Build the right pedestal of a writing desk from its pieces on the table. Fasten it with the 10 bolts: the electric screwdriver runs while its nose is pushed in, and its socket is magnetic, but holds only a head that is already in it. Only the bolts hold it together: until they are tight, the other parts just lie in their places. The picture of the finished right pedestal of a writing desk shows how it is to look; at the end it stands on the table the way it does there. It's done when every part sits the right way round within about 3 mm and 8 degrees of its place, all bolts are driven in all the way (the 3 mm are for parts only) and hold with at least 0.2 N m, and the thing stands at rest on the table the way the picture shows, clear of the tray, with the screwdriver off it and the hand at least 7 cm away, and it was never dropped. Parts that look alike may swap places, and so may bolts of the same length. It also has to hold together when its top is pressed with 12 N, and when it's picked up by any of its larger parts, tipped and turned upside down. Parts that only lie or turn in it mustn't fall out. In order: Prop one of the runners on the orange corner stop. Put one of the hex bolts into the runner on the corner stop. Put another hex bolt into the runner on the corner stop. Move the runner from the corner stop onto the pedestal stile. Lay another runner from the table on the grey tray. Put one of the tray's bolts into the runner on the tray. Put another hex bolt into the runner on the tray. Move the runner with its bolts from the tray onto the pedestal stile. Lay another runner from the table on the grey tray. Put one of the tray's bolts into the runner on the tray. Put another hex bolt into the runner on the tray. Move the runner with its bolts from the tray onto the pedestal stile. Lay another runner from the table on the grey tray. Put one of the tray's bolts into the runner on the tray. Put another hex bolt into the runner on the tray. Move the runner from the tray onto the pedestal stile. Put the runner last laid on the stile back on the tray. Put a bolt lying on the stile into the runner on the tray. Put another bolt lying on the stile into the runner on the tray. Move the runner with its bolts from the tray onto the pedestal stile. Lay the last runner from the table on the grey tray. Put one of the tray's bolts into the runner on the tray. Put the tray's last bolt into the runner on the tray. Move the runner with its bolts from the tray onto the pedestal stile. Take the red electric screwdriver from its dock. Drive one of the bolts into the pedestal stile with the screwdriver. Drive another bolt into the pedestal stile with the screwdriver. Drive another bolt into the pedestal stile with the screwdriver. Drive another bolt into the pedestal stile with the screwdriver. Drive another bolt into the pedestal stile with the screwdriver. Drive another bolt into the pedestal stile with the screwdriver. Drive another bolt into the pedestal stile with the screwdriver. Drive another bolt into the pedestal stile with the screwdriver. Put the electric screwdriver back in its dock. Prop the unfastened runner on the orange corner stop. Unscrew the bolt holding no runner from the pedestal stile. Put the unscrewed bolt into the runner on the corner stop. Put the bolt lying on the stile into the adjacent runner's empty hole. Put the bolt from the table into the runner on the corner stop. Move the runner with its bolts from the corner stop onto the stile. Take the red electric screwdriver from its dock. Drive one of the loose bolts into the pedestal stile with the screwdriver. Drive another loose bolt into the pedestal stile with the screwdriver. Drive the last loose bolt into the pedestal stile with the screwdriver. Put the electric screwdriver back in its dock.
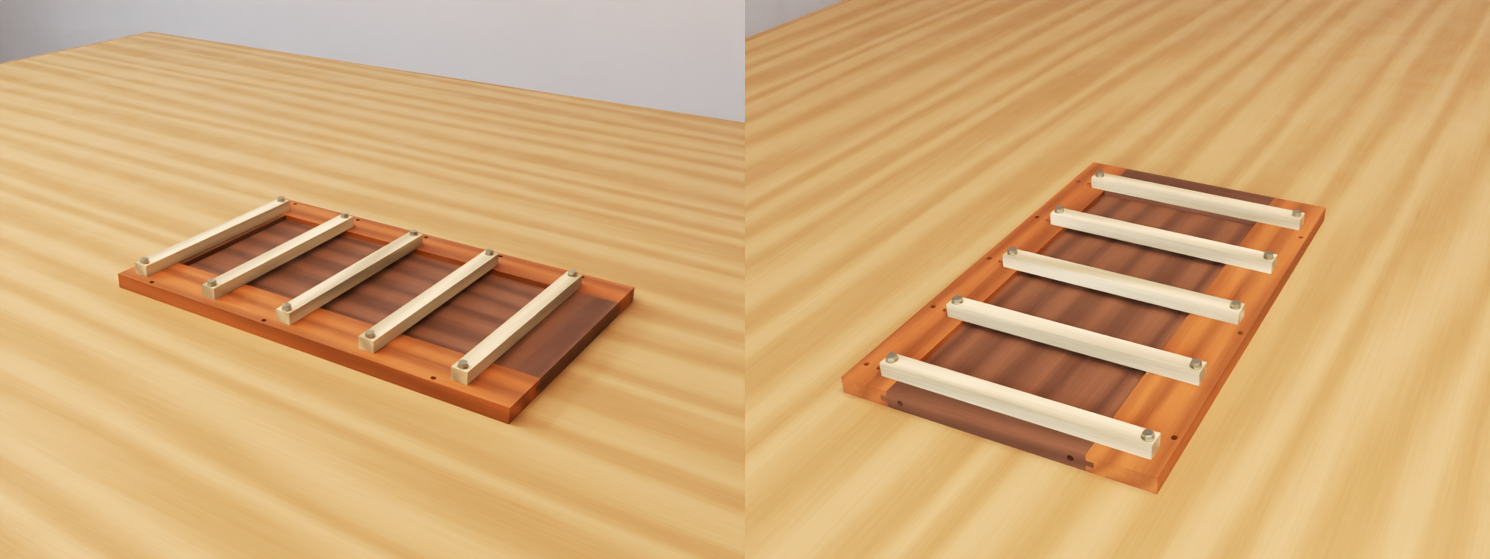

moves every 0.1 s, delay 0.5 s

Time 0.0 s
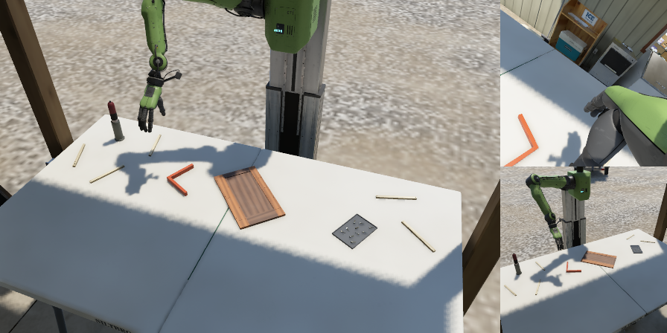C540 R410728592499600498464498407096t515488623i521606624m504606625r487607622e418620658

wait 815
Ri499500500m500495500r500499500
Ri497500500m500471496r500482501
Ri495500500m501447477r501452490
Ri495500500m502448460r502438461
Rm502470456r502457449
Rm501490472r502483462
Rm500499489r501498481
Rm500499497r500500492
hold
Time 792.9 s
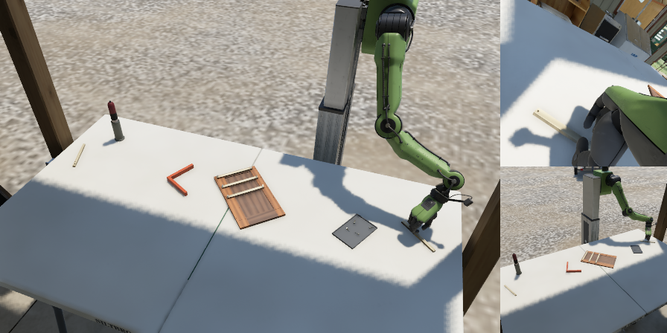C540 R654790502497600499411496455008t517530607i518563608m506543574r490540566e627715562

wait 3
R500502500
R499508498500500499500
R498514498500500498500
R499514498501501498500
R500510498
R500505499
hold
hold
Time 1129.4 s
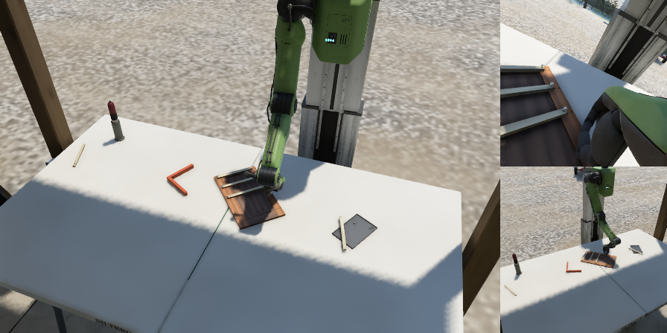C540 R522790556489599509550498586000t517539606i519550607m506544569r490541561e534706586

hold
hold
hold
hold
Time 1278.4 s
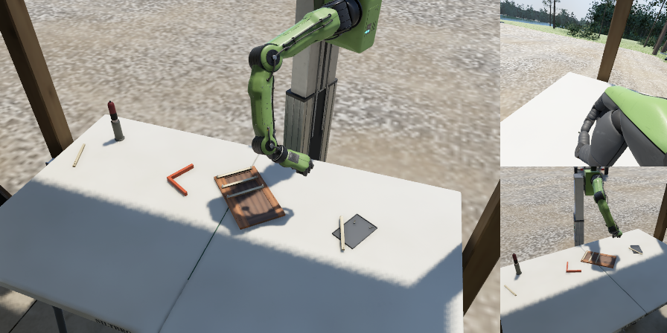C540 R553751548523590538595487472000t518539606i519552608m507544568r490541561e517653572

R500500501
hold
hold
B500500501
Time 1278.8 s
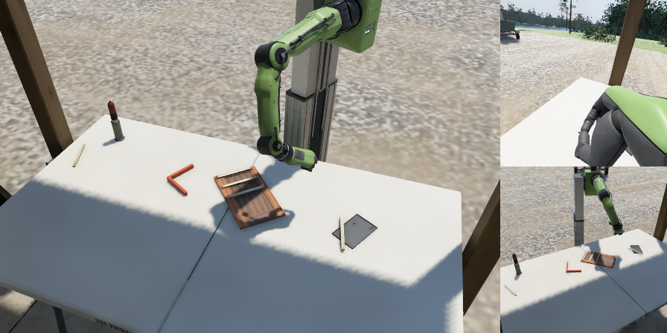C540 R554747547520588543597489479000t518539606i519552608m507544568r490541561e521651569

R501500500 B500500502
R502499499 B500500504
R503499499500499500500 B500500506
R504499499t500503499 B500500507
R504500500 B500500508
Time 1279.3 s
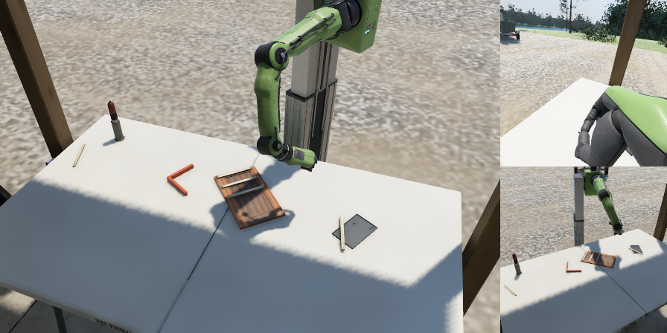C540 R554747548520588544597488479000t518539606i519552608m507544568r490541561e521651569

R503500500499499500500 B500500510
R503499499 B500500511
R503499499t500502498 B500500512
R503499500 B500500514
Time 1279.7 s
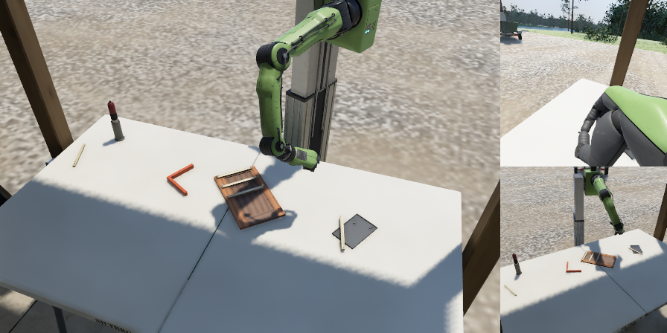C540 R557747547519588544598488481000t518539606i519552608m507544568r490541561e523650567

R503499500 B500500515
R503499500500499500500 B500500516
R503499500 B500500517
B500500519
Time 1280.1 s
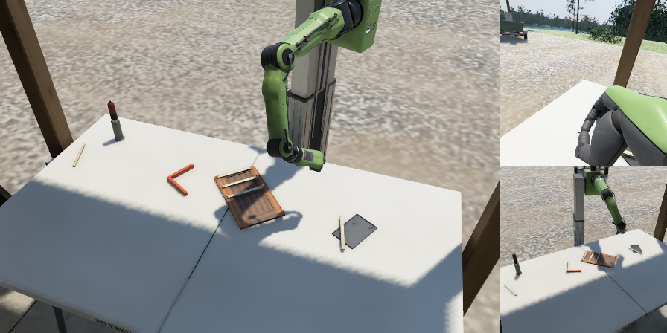C540 R562747545517588544598488485000t518539606i519552608m507544568r490541561e526650564

R502500500 B500500519
R503499500 B500500520
R502499500500499500500 B500500521
R502500500 B500500522
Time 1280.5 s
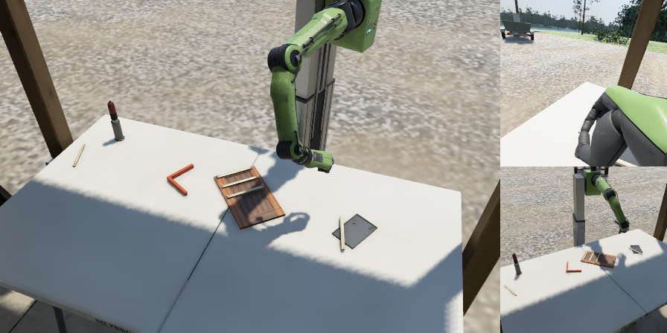C540 R570747544515588545599488491000t518539606i519552608m507544568r490541561e532649560

R502500500 B500500522
R502499500 B500500523
B500500524
R502500500 B500500524
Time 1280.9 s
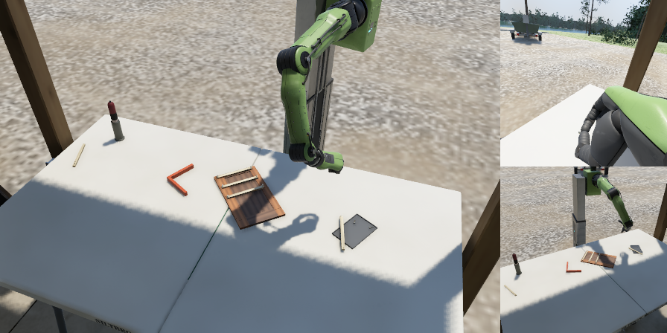C540 R578746542512588546599488498000t518539606i519552608m507544568r490541561e540649556

B500500524
B500500524
B500500525
R500500501500499500500 B500500525
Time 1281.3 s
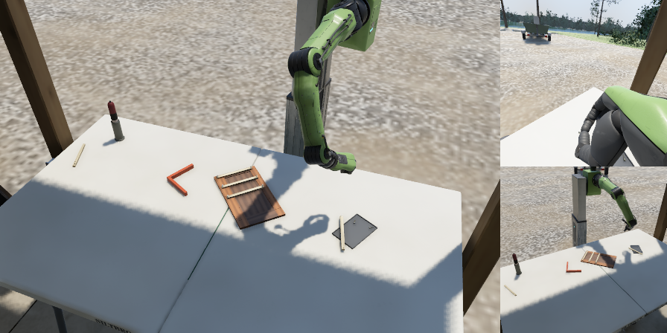C540 R588746541508588547599488505000t518539606i519552608m507544568r490541561e548649552

B500500525
R500500500500500500500 B500500524
B500500524
B500500523
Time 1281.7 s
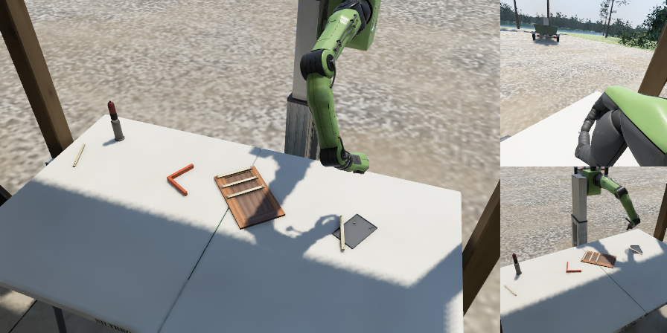C540 R598746541505588547599488512000t518539606i519552608m507544568r490541561e557649549

B500500523
B500500523
R499500500 B500500523
B500500521
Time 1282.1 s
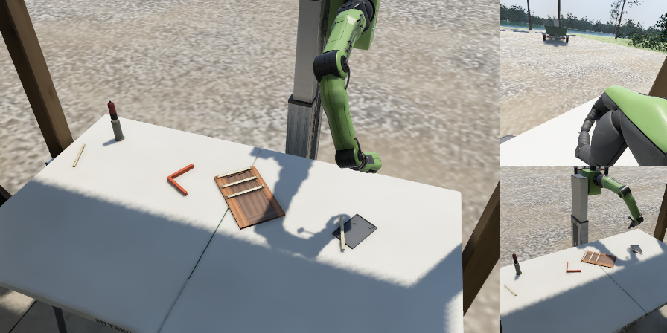C540 R608746541501588547597488520000t518539606i519552608m507544568r490541561e567649546

R499500500 B500500520
R498500500 B500500520
R498500500500501500500 B500500519
R499500500 B500500518
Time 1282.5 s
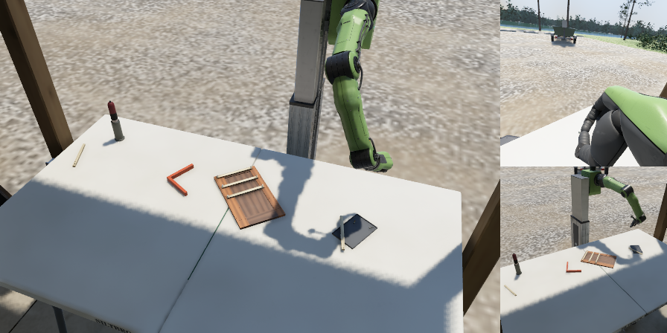C540 R617746542498588547596488527000t518539606i519552608m507544568r490541561e575649544

R498500500 B500500517
R498500500 B500500516
R498500499 B500500514
R497500499500501500500 B500500513
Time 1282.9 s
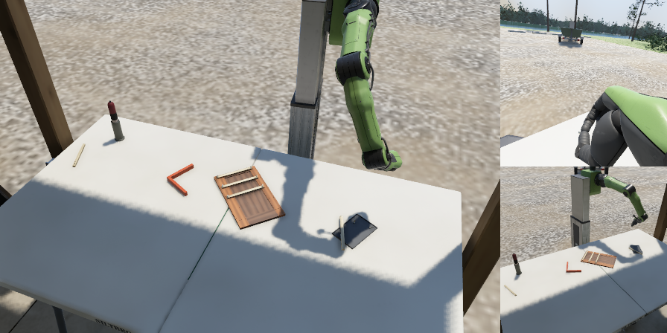C540 R624746544495588547594488532000t518539606i519552608m507544568r490541561e583649544

R497501499 B500500512
R498501500 B500500510
R498500499 B500500509
R497500499500501500500 B500500508
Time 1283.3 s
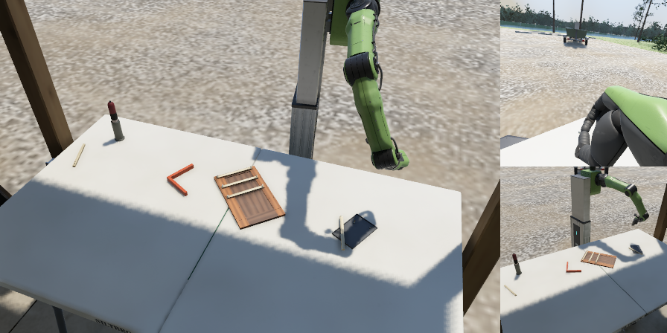C540 R629747545493588547593488536000t518539606i519552608m507544568r490541561e587649543

R497500499 B500500506
R497500499 B500500504
R497500499500501500500 B500500503
R497500500
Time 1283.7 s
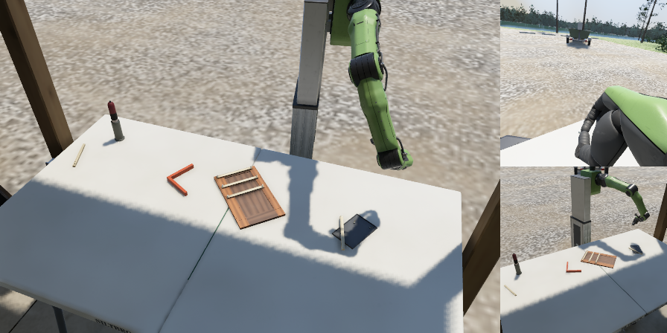C540 R632747545492588547592488538000t518539606i519552608m507544568r490541561e592650543

R498500500
R498500500 B501500500
R498500500 B503500500
B504500500
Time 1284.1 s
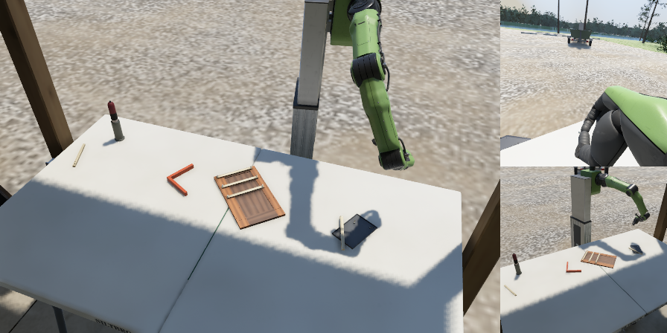C540 R633747545492588547592488538000t518539606i519552608m507544568r490541561e593650543

B505500500
B506500500
B507500500
B508500500
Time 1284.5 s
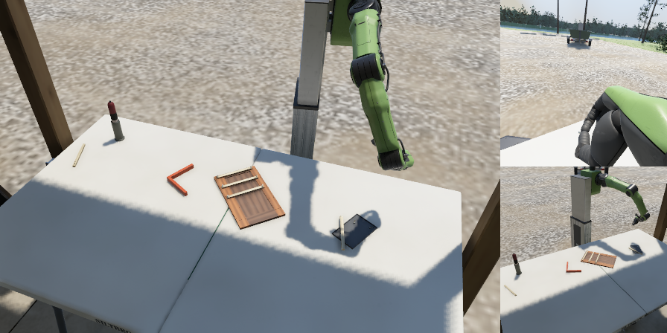C540 R632747545492588547592488538000t518539606i519552608m507544568r490541561e593650543

B509500500
B510500500
B510500500
B511500500
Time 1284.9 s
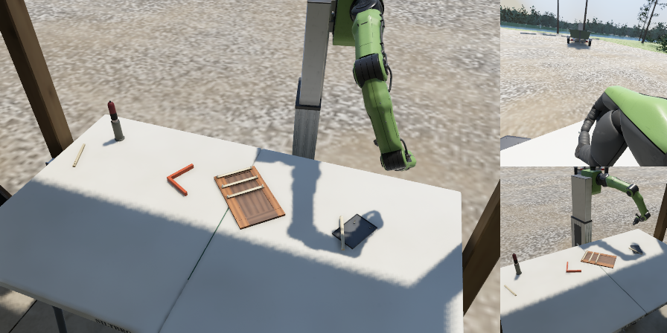C540 R635747545492588547592488538000t518539606i519552608m507544568r490541561e595651543

B513500500
B514500500
B514500500
B514500500
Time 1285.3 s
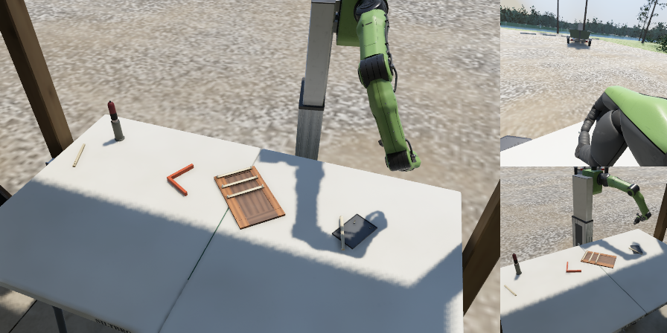C540 R639747544492588547592488538000t518539606i519552608m507544568r490541561e600650542

B515500500
B516500500
B516500500
B516500500
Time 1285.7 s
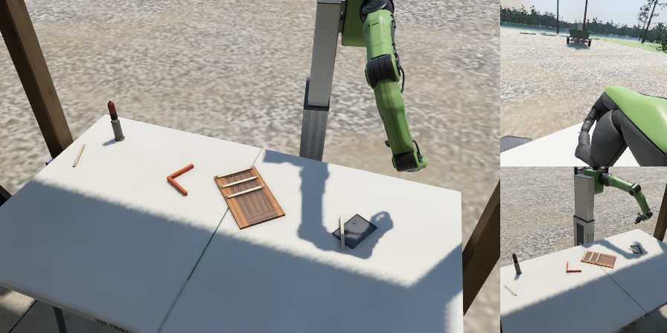C540 R645747543492588547592488538000t518539606i519552608m507544568r490541561e605650541

B517500500
B517500500
B517500500
B517500501
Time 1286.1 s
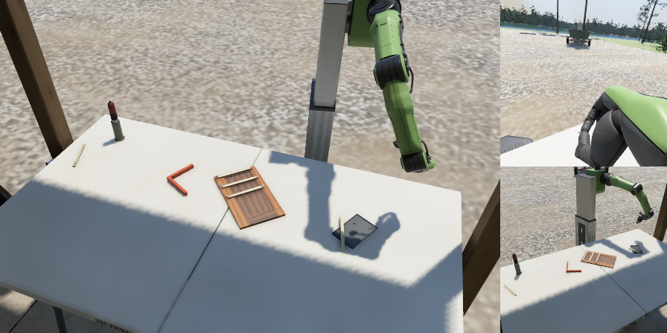C540 R651747542492588547592488538000t518539606i519552608m507544568r490541561e612650540

B517500501
B517500500
B517500500
B516500500
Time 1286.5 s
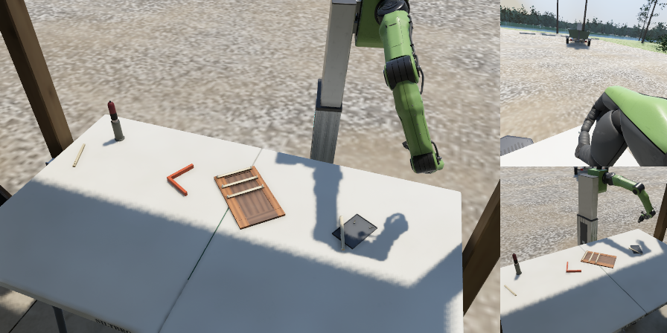C540 R658747541492588547592488538000t518539606i519552608m507544568r490541561e617650539

B516500500
B515500500
B515500500
B515500500
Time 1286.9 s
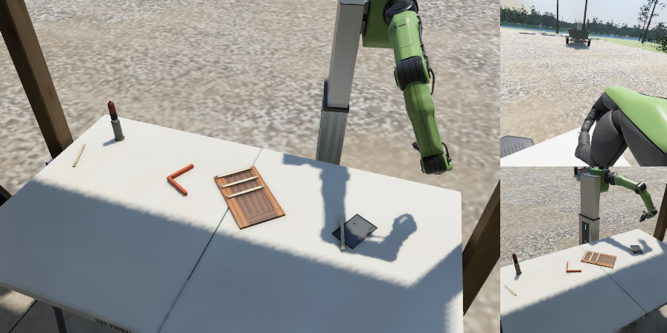C540 R666747539492588547592488538000t518539606i519552608m507544568r490541561e627650538

B514500500
B513500500
B512500500
B512500500
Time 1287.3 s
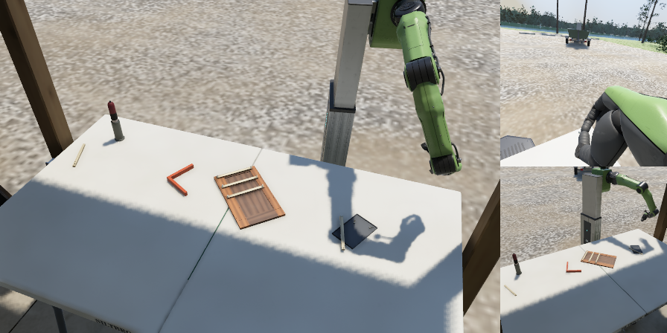C540 R672747539492588547592488538000t518539606i519552608m507544568r490541561e632650537

B511500500
B510500500
B508500500
B507500500
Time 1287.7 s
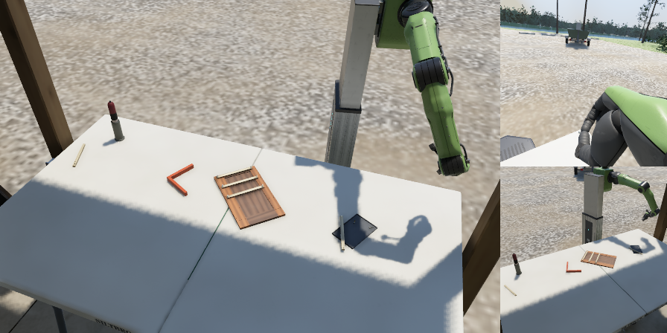C540 R679747537492588547592488538000t518539606i519552608m507544568r490541561e639650536

B507500500
B506500500
B504500500
B503500500
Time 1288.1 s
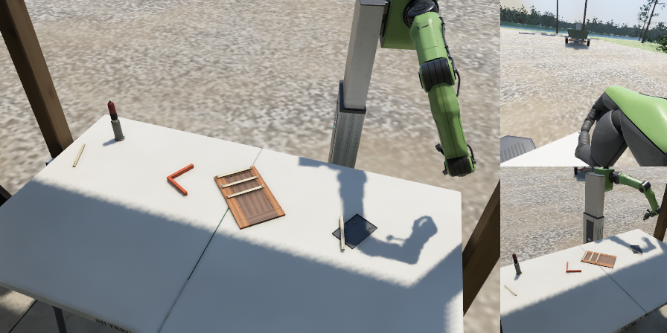C540 R683747537492588547592488539000t518539606i519552608m507544568r490541561e644650535

B502500500
hold
hold
B501500499
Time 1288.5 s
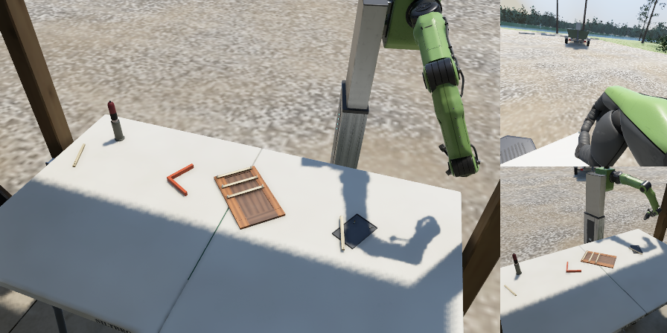C540 R686747536492588547592488539000t518539606i519552608m507544568r490541561e646650535

R499500500500501500500 B501500497
R498500499 B500500495
R497500499 B499500494
R496500499500501500500 B500500493
R496500499 B500500491
